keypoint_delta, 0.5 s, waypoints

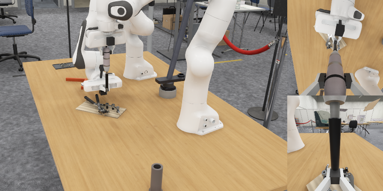R -164 650 1524, 40 2 -92, -92 1 -40, 0. L -161 453 1516, 0 100 0, 83 0 56, 32. Camera 1522, 1 41 91, 100 -4 0

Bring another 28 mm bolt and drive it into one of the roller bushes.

R500500500504499502496499498 L500500500473501482527501518
